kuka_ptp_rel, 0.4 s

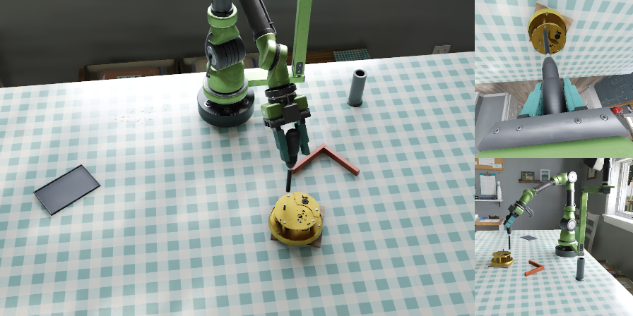R joints -25 -5 -8 122 -9 30 -4, 404 119 1000, 59 17 -79, -26 97 2, 39. Camera 1229 -98 1974, -64 7 -76, 11 99 0

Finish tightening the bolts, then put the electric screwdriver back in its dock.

PTP_REL {A1 0.02, A2 1.09, A3 0.12, A4 1.20, A5 0.71, A6 -2.66, A7 0.88}
GRIP(29.0)
